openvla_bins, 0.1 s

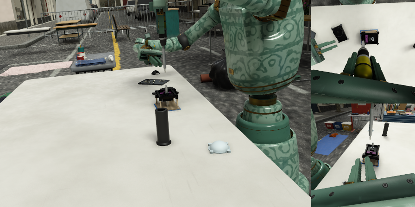R 11 -183 1469, 40 53 -75, -88 0 -47, 11. L 27 -297 1286, 7 95 31, -12 32 -94, 31. Base. Camera 428, -8 -95 -31

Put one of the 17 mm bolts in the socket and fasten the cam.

127 127 139 133 114 145 25 127 141 121 128 122 127 49 128 128 128
